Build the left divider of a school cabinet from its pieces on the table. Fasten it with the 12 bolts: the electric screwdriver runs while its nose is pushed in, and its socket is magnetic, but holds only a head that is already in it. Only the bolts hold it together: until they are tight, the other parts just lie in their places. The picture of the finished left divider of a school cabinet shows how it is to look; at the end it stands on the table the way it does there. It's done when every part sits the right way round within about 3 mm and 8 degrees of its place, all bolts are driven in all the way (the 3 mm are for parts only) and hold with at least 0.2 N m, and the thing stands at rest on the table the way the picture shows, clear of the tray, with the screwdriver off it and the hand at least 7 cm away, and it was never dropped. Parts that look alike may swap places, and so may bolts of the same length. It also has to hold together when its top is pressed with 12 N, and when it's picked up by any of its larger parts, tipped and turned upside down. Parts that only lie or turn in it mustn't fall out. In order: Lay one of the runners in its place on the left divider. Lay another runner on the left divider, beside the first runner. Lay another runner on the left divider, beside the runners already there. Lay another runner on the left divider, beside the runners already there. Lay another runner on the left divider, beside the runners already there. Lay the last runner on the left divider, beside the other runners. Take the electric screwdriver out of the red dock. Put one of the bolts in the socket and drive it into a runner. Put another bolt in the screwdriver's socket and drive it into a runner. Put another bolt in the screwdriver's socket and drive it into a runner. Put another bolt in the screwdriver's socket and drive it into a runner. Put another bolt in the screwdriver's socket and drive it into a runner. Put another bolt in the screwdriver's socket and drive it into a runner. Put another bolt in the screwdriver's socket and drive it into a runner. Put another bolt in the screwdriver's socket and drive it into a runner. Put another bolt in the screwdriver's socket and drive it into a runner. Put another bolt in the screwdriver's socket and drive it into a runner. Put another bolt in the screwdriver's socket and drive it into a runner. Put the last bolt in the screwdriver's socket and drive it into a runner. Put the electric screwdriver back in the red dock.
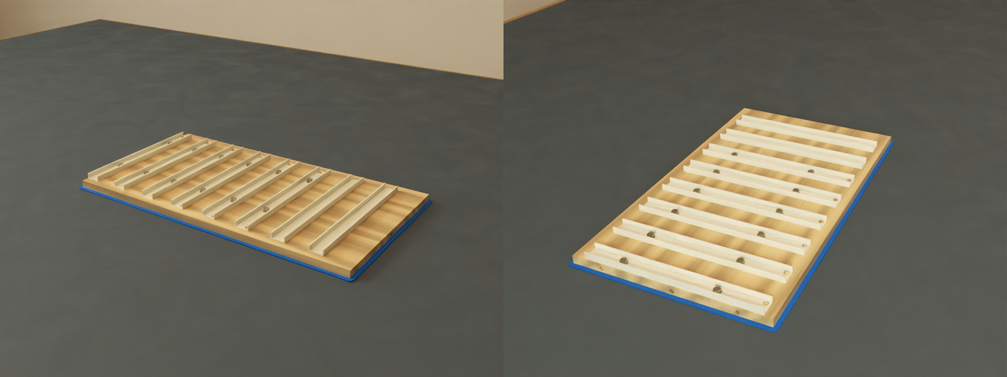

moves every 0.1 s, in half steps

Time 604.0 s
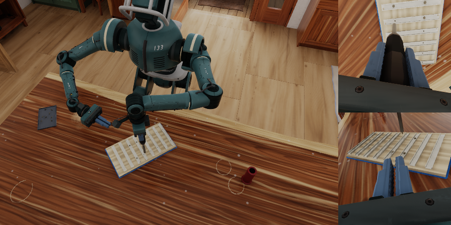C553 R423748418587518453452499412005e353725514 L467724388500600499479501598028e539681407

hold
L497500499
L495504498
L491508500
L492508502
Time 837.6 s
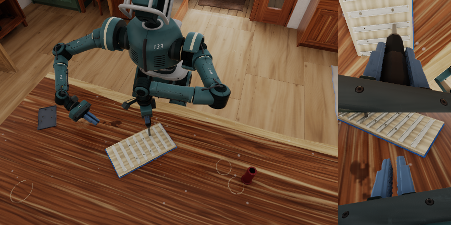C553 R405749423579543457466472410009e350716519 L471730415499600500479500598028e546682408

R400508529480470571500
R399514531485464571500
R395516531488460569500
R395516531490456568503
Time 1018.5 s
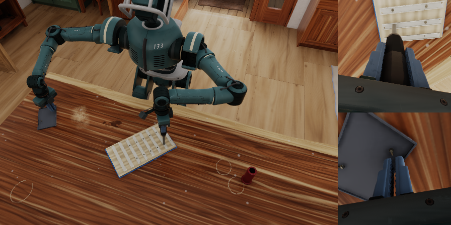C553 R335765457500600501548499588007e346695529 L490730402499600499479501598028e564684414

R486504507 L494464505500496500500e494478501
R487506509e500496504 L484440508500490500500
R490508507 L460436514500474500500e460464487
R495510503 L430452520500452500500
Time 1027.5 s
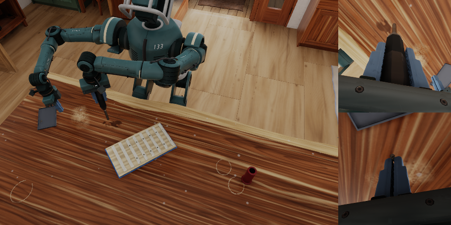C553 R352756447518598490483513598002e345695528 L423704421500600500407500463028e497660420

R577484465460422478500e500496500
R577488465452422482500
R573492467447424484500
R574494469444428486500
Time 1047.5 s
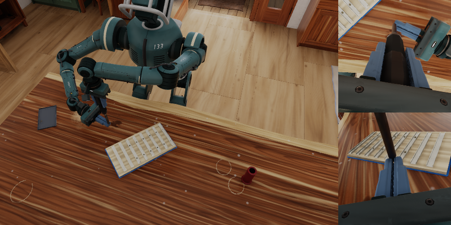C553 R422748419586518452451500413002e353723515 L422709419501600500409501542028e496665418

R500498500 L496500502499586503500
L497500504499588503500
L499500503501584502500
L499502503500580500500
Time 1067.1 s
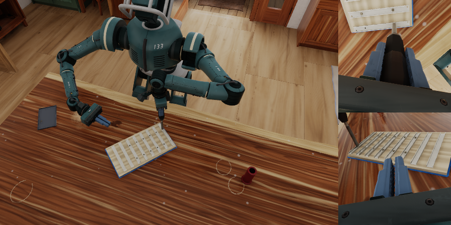C553 R422748419586518452452500412004e353723515 L487728424500600500480500598028e561682412

L500498504
L502496504
L501498502
hold
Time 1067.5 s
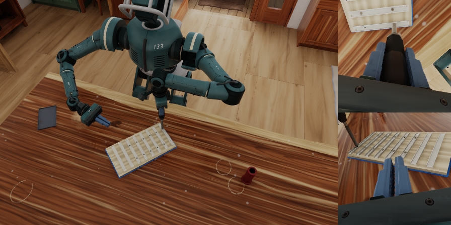C553 R422748419586518452452500412004e353723515 L488728425500600499480501598028e561682412

hold
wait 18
L501500502
L501504502
L501508502
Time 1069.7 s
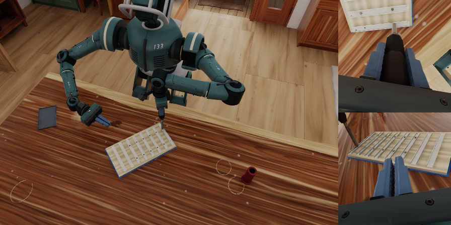C553 R422748419586518452452500412004e353723515 L488728425500600499480501598028e561682412

L500508500503500501500
L500510500
L500512500
hold
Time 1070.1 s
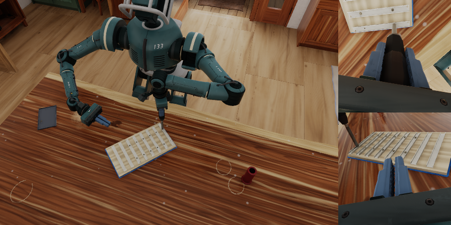C553 R422748419586518452452500412004e353723515 L488729424500600500480500598028e562683412

L501508502
L501510502
hold
L500510500
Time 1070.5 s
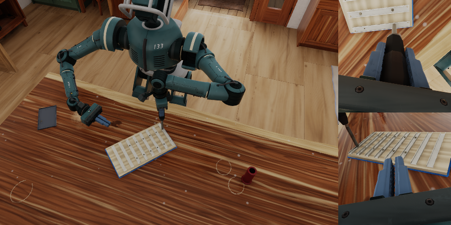C553 R422748419586518452452500412004e353723515 L488730424500600499480500598028e562683413

R497500499500500500506
R485500501497500504500 L500512500
R469500505495498512500e488478506 L501512502
R447502507492496524500 Le503500501
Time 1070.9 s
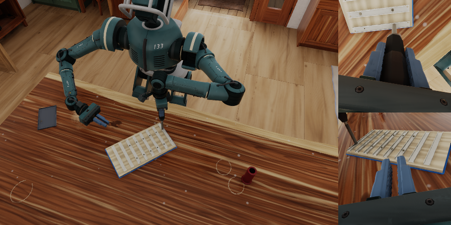C553 R420748420586519452452497412010e352721516 L488730424500600500479500598028e562683413

R428502508489492535500 L501512502
R412504513486486548500
R404506518483482558500 L501514502
R399504518481476564500
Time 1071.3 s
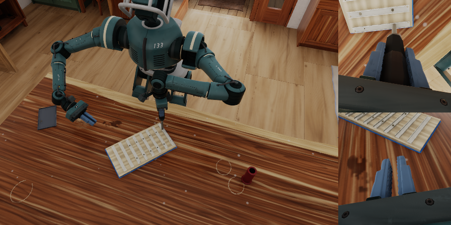C553 R401749423579544457466472410010e348711519 L488730424500600499480500598028e562682413

R394506516484470565500
R395508515488466565500
R400508515490462564500
R400512515493458560500
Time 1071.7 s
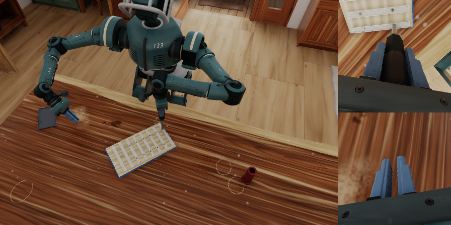C553 R379750426559574468508455411010e347704519 L488730424500600499480501598028e562682413

R396516517494456559503
R395520518500452556503
R391520520504450556495
R393522519507448553500
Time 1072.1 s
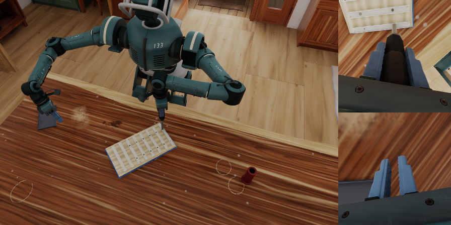C553 R358754430536591481550464421013e346702514 L488730424500600499480501598028e562683413

R394522516511448548500
R397522514513456538500
R404522513511464530500
R419526512509474522500
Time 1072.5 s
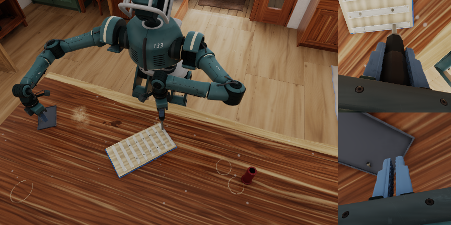C553 R332758434506600497583493445006e347702508 L488730424500600499480500598028e562683413

R436530510507484514500
R462530506504492507500
R483528502
R496518500
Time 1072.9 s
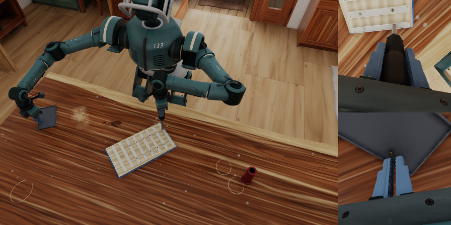C553 R323764436500600500587500452006e348704506 L488730424500600499479500598028e562683413

R500508500
hold
hold
hold
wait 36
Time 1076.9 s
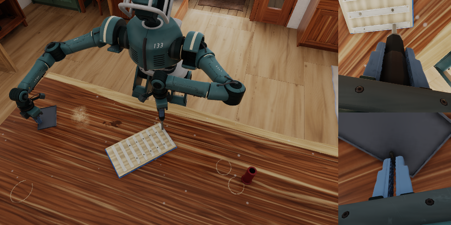C553 R323765436500600500587500452006e348704506 L488730424500600499480500598028e562683413

hold
hold
hold
hold
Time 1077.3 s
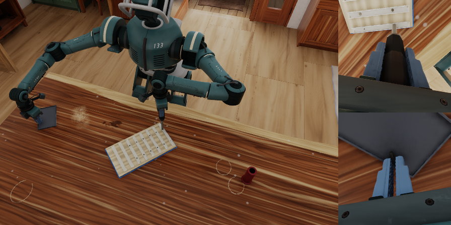C553 R323765436500600500587500452006e348704506 L488730424500600499480500598028e562683413

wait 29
R502500504500500500504 L501500502
R506498512 L501484502
R507498519 L494464501502496499500
R507502519 L482442500502490499500
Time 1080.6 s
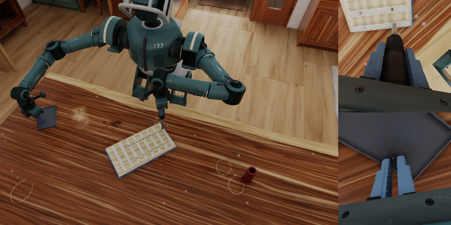C553 R324765438500600500588501452010e347703509 L487727425500600500478500598028e561681412

R505506513 L461440498500474500500
R504510507 L435454495498452501500
R501512502 L417466495500432500500
R500510500 L411470496500420500500
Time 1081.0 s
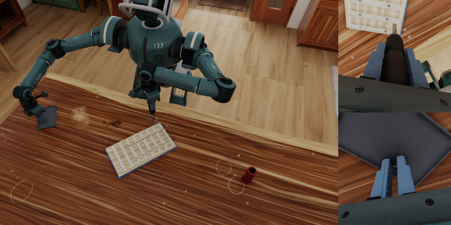C553 R325767440500600500587500451010e347703511 L474716424500600500447499585028e547674409

R500506500 L411470496498414501500
R500502500 L410472495498412501500e414458504
R500500500500500500490 L409474493500412500500
L408474491500412500500
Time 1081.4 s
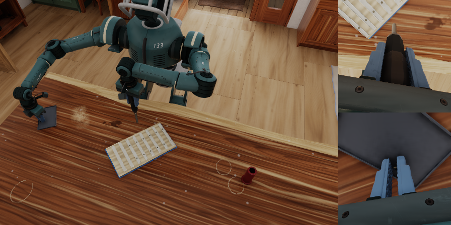C553 R325767440500600500587500452007e347703511 L454710422500600500406500535028e528665409

L406474492500414500500
L404470497498416501500
L406470501498430501500
R505498502 L412470500498450501500
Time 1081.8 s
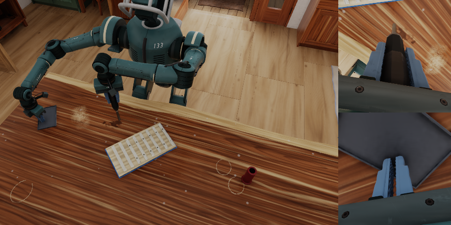C553 R325767440500600500587500452006e347703511 L434704421500600500403500475028e508659415

R509498504 L428482496498470501500
R512498505 L453500495
R513500504 L478508496501498502500
R511502503 L492504497
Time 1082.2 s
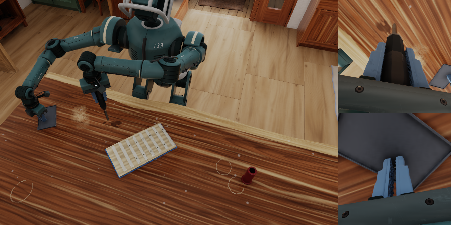C553 R327767441500600500587500452006e347703512 L422703420500600500407500462028e497659420

R505502502
hold
R500500500500500500514
R500500500500500500504
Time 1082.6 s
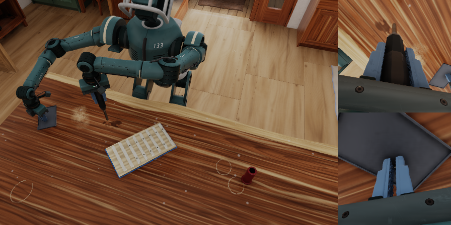C553 R328767441500600500587500451010e347703513 L422703420500600500407500462028e497659420

hold
hold
R499500498
R497500495
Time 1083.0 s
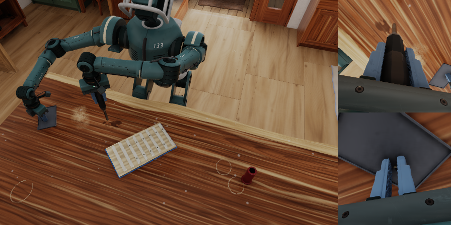C553 R327767441500600500587500451010e347703513 L422703420500600500407500463028e497659420

R495500491
R493500486
R492500484
R492500488
